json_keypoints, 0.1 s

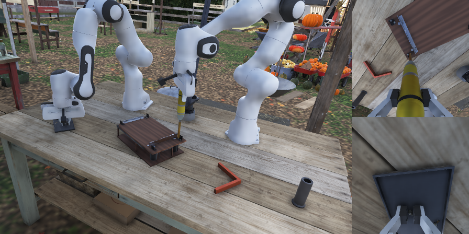R 487 -493 16, 0 0 -100, 74 -67 0, 10. L 380 124 287, 0 1 -100, -75 -66 -1, 34. Camera 1263 511 648, -82 -38 -43, -45 89 8
{"right": {"points": [486.8, -492.7, 136.1, 475.9, -483.1, 16.0, 498.2, -503.2, 16.2]}, "left": {"points": [380.8, 122.1, 406.7, 360.2, 106.1, 286.5, 400.6, 141.6, 286.9]}}

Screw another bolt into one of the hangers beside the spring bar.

{"right": {"points": [486.9, -492.6, 136.2, 476.0, -483.0, 16.1, 498.3, -503.1, 16.2]}, "left": {"points": [379.7, 122.2, 406.5, 372.2, 117.4, 286.5, 387.2, 130.6, 286.6]}}
